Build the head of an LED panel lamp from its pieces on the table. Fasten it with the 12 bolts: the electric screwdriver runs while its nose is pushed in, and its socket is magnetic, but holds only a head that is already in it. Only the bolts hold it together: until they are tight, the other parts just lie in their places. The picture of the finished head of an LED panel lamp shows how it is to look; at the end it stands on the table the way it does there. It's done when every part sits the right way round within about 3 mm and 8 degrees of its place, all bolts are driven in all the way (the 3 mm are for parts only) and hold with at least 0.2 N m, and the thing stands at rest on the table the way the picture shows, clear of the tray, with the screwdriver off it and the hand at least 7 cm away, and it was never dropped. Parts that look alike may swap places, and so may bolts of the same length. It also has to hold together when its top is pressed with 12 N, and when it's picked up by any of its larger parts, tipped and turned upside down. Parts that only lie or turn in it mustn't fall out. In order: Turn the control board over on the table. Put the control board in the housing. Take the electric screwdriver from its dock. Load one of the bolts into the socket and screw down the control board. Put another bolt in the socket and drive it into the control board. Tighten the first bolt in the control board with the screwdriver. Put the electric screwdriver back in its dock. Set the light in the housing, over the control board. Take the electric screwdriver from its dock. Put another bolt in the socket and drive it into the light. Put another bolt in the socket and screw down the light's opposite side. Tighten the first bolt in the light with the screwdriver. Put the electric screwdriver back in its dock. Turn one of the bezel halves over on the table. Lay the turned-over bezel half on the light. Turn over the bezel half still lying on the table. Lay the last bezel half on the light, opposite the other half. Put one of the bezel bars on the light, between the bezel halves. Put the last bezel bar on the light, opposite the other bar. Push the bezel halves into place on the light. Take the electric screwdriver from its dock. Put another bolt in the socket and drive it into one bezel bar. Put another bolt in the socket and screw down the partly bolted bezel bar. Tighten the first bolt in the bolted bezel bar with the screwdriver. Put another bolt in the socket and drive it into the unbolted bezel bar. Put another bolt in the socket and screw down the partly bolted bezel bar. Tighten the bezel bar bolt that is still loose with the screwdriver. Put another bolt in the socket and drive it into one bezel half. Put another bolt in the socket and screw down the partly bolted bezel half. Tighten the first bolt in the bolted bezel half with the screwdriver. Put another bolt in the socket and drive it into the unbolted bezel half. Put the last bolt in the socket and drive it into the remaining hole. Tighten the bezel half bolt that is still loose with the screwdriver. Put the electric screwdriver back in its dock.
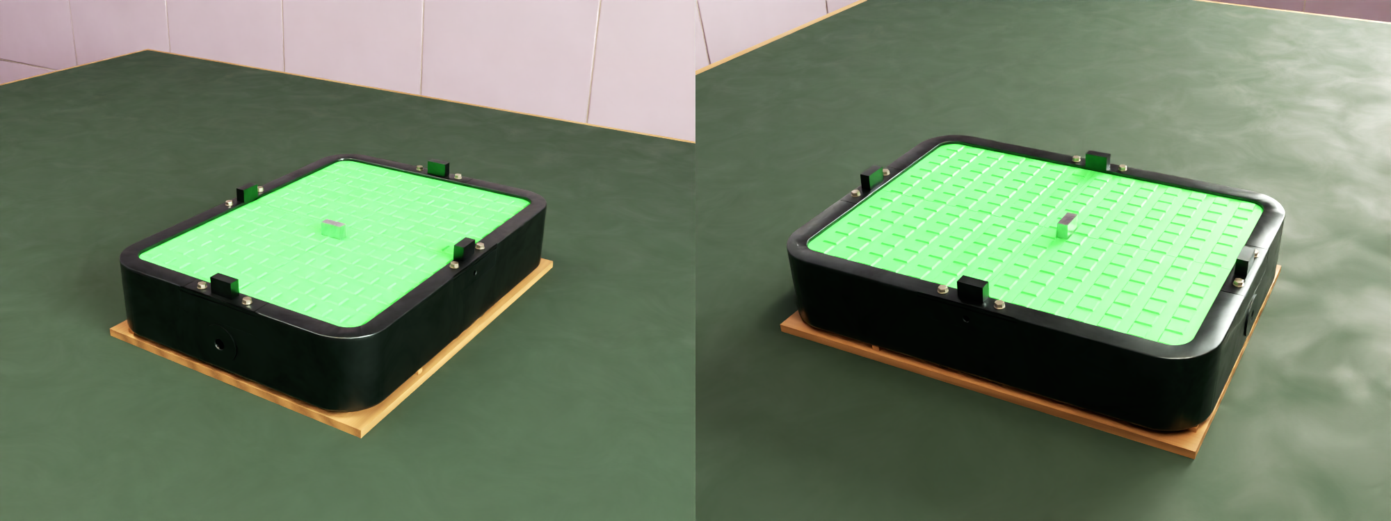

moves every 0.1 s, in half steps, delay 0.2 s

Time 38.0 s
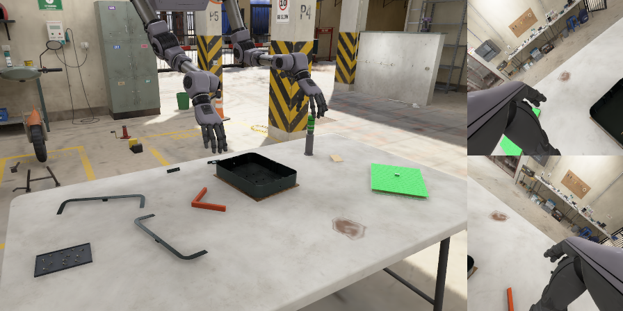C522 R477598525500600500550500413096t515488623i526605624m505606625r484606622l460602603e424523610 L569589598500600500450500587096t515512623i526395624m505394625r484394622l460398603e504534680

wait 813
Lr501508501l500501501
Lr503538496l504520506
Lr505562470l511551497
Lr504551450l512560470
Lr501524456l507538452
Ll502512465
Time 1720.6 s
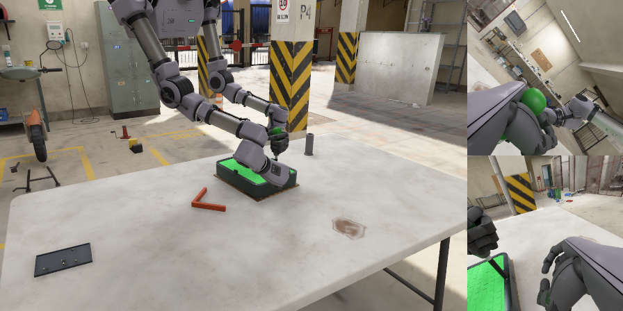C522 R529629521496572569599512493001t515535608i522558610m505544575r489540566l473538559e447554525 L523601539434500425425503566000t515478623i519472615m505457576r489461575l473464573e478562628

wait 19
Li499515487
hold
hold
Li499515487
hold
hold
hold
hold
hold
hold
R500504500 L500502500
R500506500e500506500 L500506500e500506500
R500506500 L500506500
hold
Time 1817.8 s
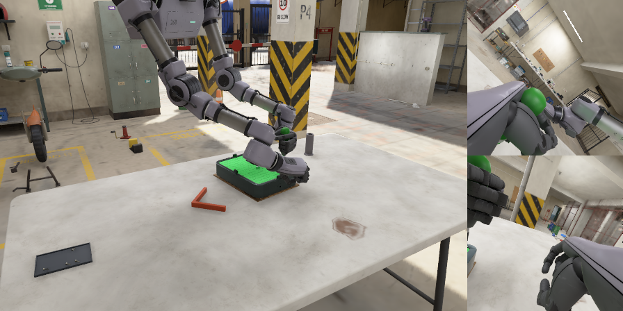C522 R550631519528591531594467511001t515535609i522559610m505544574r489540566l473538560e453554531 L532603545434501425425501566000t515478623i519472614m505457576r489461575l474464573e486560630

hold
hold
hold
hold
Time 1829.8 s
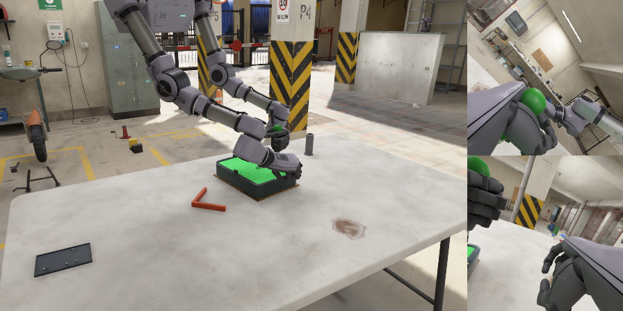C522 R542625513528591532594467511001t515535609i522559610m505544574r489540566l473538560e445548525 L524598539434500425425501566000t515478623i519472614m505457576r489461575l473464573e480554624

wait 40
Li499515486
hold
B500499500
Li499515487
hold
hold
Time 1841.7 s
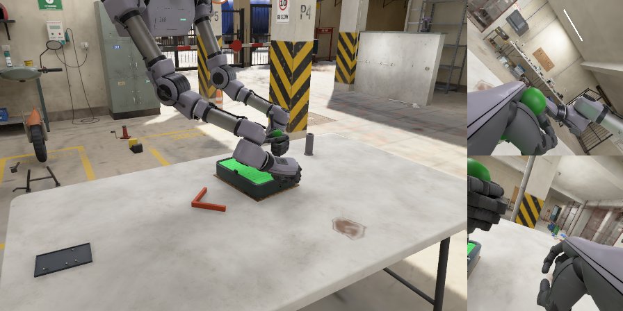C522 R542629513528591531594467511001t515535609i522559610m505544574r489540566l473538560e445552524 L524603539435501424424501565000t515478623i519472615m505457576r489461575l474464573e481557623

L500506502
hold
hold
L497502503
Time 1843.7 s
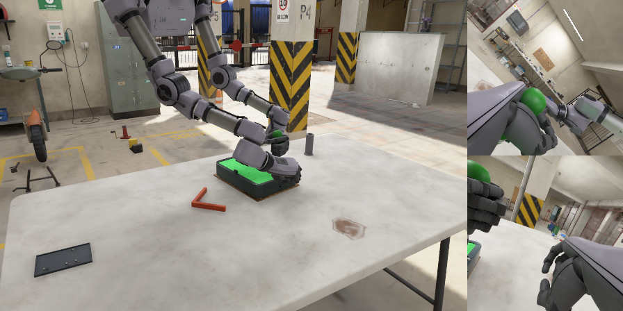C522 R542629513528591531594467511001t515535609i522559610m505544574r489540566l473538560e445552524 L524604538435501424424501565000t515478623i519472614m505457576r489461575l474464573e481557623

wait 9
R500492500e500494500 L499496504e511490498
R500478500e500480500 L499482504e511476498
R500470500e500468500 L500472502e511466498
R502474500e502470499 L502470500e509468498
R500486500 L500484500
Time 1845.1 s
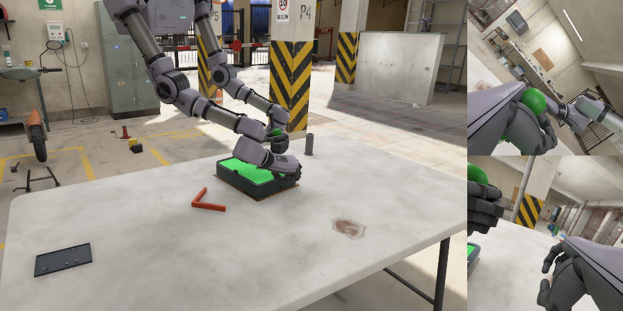C522 R542625513528591532594467511001t515535609i522559610m505544574r489540566l473538560e444548525 L524601539434500424424501566000t515478623i519472614m505457576r489461575l474464573e482553623

R500496500
hold
hold
hold
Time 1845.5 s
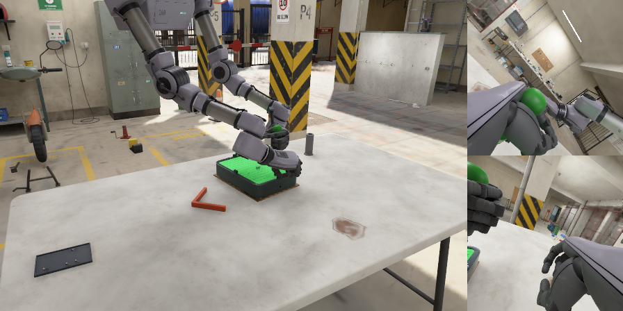C522 R542623513528591531594467511001t515535609i522559610m505544574r489540566l473538560e445546525 L524599539434500425425501566000t515478623i519472614m505457576r489461575l474464573e482551623

hold
hold
hold
hold
Li499514487
hold
Li499515486
hold
Li499515487
hold
hold
Li499515487
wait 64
Li499515486
hold
hold
Li499515487
hold
hold
Li499515487
hold
hold
hold
hold
hold
hold
hold
hold
hold
R498500500 L500498500
R496502499 L500492500
R486504499498498501500 L498482501499502498500
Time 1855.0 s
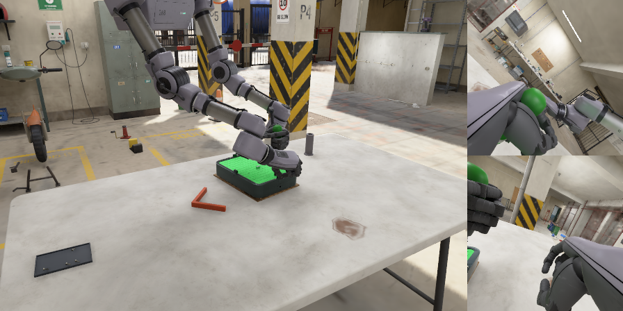C522 R542623513528591532594467511001t515535609i522559610m505544574r489540566l473538560e444546525 L524599539434500425425501566000t515478623i519472615m505457576r489461575l474464573e482551623

R470510497495492503500 L493470504493506496500
R450518494493488504500 L487458509487508493500
R429526489489486503500 L483448512480510491500
R412532489486482505500 L480442516476514488500
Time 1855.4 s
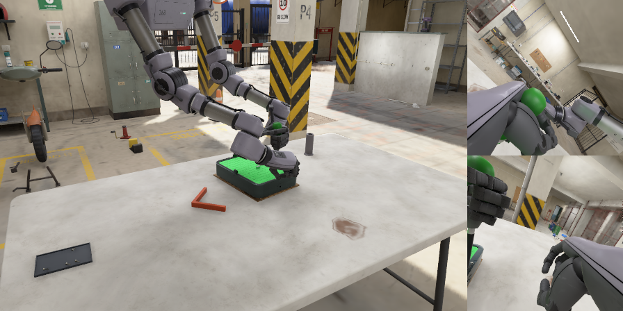C522 R537624512526592530594468515001t515535609i522559610m505544574r489540566l473538560e440548525 L523594540432498426426505567000t515478623i519472614m505457576r489461575l474464573e479552624

R408532490488480507500 L477438519474516488500
R412530491488480507500 L479434520472516487500
R406532489486480507500 L477432519472518489500
R406534489486480507500 L477432519472518487500
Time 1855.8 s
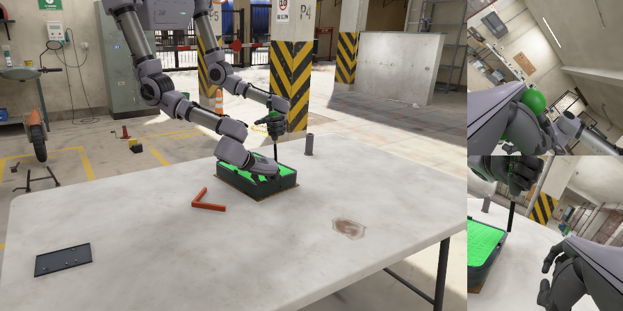C522 R519631510519595524592474530001t515535609i522559610m505544574r489540566l473538560e427553526 L518581544425492434434523572000t515478623i519472614m505457576r489461575l474464573e477553627

R409532486486480507500 L477436519472516487500
R407532486486480507500 L476434521470516487500
R406532489486480507500 L476436521472518489500
R405534491486480507500 L477432519472518487500
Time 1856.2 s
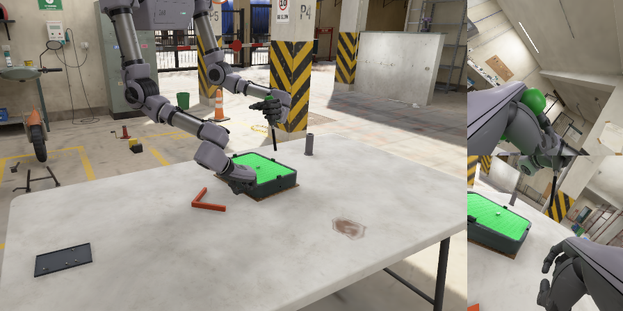C522 R498638507511598516587483546001t515535609i522559610m505544574r489540566l473538560e414556526 L512567548417486446446544572000t515478623i519472614m505457576r489461575l474464573e476553628

R410532490486482507500 L475432517472516487500
R410532488486482507500 L475432519470516487500
R420528489488482507500 L477442517474516489500
R436520493490486506500 L483450512480514491500
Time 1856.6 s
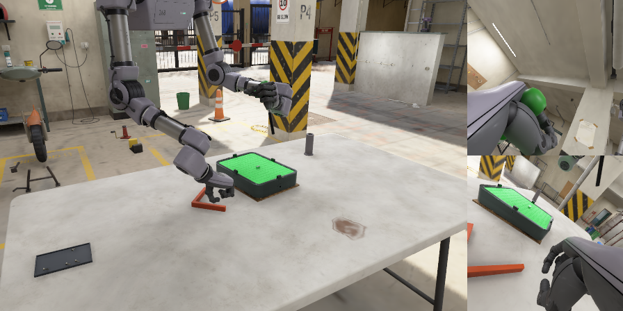C522 R478645505504600506581493559001t515535609i522559610m505544574r489540566l473538560e402556526 L507552553410484460459563566000t515478623i519472614m505457576r489461575l474464573e476553628

R454512493493490504500 L487462509485510494500
R472508497 L490476506491506496500
hold
L500496500
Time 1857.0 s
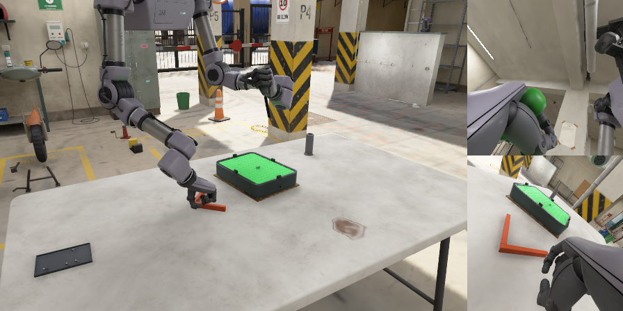C522 R465649503500600500575500566001t515535609i522559610m505544574r489540566l473538560e396556526 L503543556406484470468573560000t515478623i519472614m505457576r489461575l474464573e475553626

hold
R500500500 L500498500499500498500
hold
hold
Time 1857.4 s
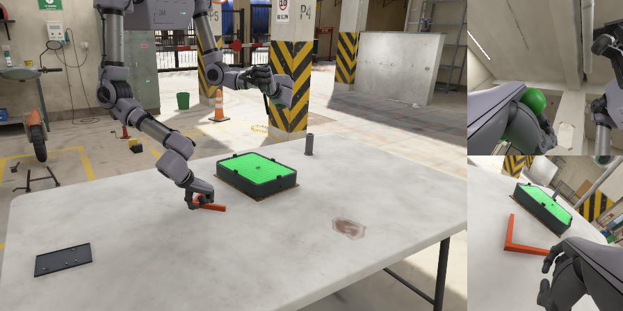C522 R464649504500600500575500566001t515535609i522559610m505544574r489540566l473538560e396556526 L503542556406484470469574559000t515478623i519472614m505457576r489461575l474464573e475553626

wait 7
R500500500500498500500
hold
B499498500
B495491500
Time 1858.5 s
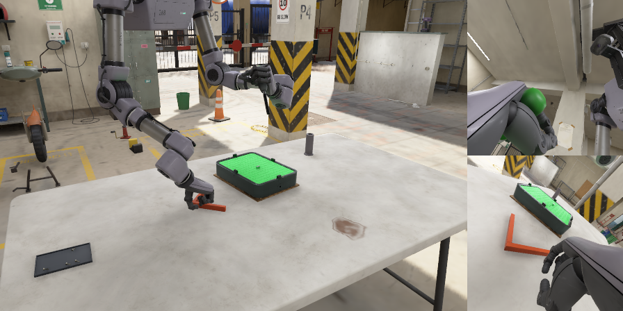C522 R464649504500600500574500567001t515535609i522559610m505544574r489540566l473538560e396556526 L503542556406485470469574559000t515478623i519472614m505457576r489461575l474464573e475553626

B490482500
B486473500
B481466501
B477458501
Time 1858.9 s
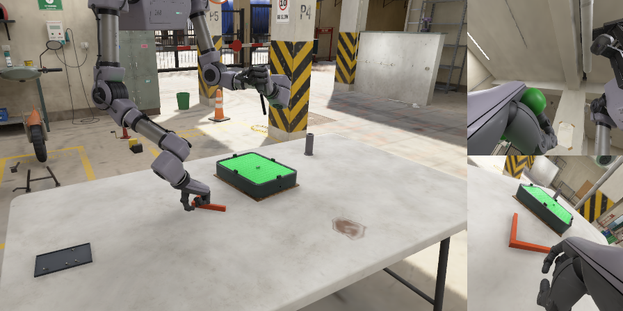C522 R458649499500600500574500567001t515535609i522559610m505544574r489540566l473538560e390556521 L497542552406485470469574559000t515478623i519472614m505457576r489461575l474464573e469553622

B474452501
B472447501
Li499515486 B469443501
B467440501
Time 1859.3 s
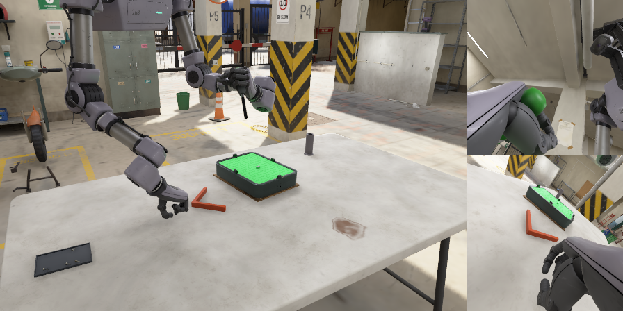C522 R440649486500600500574500567001t515535609i522559610m505544574r489540566l473538560e372556508 L478542539406485470469574559000t515478623i519472614m505457576r489461575l474464573e451553609

B467440500
Li499515487 B467439501
B468441501
B469442501
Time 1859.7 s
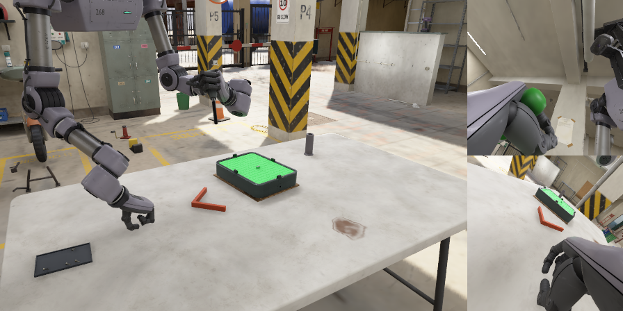C522 R416649469500600500574500567001t515535609i522559610m505544574r489540566l473538560e348556491 L454542522406485470469574559000t515478623i519472614m505457576r489461575l474464573e427553592

Li499515487 B471446500
B474451501
B477458501
B481465501
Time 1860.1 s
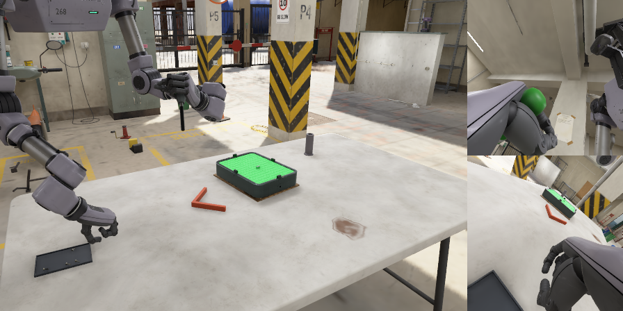C522 R395649453500600500574500567001t515535609i522559610m505544574r489540566l473538560e327556475 L433542506406484470469574559000t515478623i519472615m505457576r489461575l474464573e405553576

B485473500
B490482500
B495490500
hold
